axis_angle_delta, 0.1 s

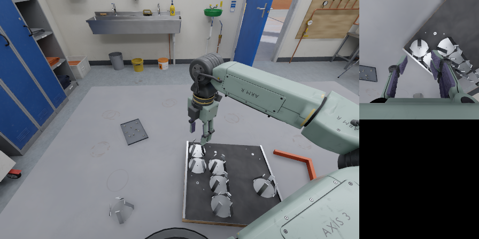R 626 -92 131, -1 0 -100, -79 -61 1, 56. Base. Camera 240 -4 552, 74 -3 -67, -4 -100 0

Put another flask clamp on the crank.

position: 0.0 0.0 1.7; rotation: 0.01 1.00 -0.05 0.2
base: 0.0 0.0 0.0
